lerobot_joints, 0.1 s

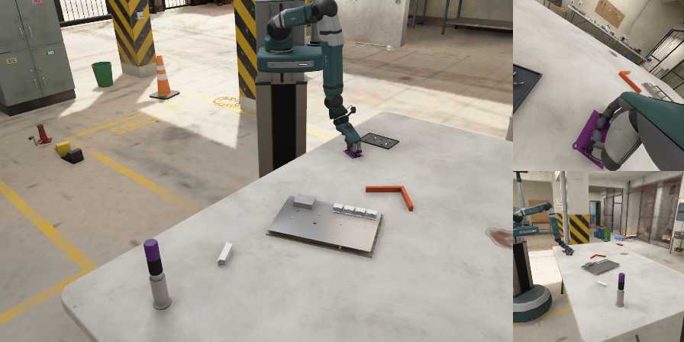R joints -34 65 109 -31 13, 478 309 -2, -6 13 -99, 92 40 0, 1, tips 18 34 106, 19 56 108, 6 44 65. Torso joints 716. Base. Camera 2116 43 815, -88 -8 -48, -7 100 -4
{"j1.pos": -34.0, "j2.pos": 64.7, "j3.pos": 108.9, "j4.pos": -31.3, "j5.pos": 13.3, "grip.pos": 1, "thumb_x.pos": 17.6, "thumb_y.pos": 34.2, "thumb_z.pos": 106.5, "index_x.pos": 18.5, "index_y.pos": 56.2, "index_z.pos": 107.8, "middle_x.pos": 6.4, "middle_y.pos": 44.5, "middle_z.pos": 64.6, "t1.pos": 716.0, "forward.pos": 0.0, "left.pos": 0.0, "turn_left.pos": 0.0}

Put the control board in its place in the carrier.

{"j1.pos": -34.0, "j2.pos": 64.1, "j3.pos": 109.3, "j4.pos": -31.1, "j5.pos": 13.3, "grip.pos": 0, "thumb_x.pos": 17.7, "thumb_y.pos": 36.2, "thumb_z.pos": 105.4, "index_x.pos": 18.8, "index_y.pos": 54.2, "index_z.pos": 106.8, "middle_x.pos": 6.4, "middle_y.pos": 44.5, "middle_z.pos": 66.6, "t1.pos": 716.0, "forward.pos": 0.3, "left.pos": 0.0, "turn_left.pos": 0.0}
